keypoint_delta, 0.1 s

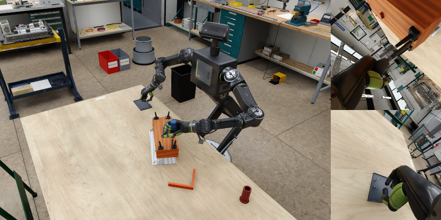R -127 1059 1665, -3 100 0, -98 -3 -21, 1, tips 18 35 106, 18 59 108, 7 43 74, -10 40 66, -22 39 59. L 7 865 1036, -83 13 -54, 53 -15 -84, 0, tips 16 -43 124, 17 -53 123, 6 -42 78, -10 -38 75, -23 -36 72. Base. Camera 1103, 1 56 83, 100 -2 0

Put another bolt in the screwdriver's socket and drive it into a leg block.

R500500500496500499504500501t500500500i500500499m500500500r500500500l501501499 L500504501501501500501501500t502486495i502512495m500499496r500498491l502498487 B500500500
